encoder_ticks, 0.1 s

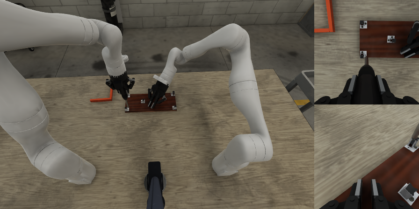R joints 0 70 -35 77 -13 67 126, 421 -2 39, -61 51 -61, 64 77 0, 13. L joints 32 16 2 108 1 54 -31, 401 138 206, 5 0 -100, 0 -100 0, 28. Camera -90 -4 813, 55 -3 -84, -5 -100 0
2045,2841,1652,2920,1901,2810,3485,13,2411,2232,2070,3275,2060,2657,1701,28

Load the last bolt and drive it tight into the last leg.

2046,2842,1654,2922,1903,2806,3485,13,2409,2237,2070,3285,2060,2641,1703,0
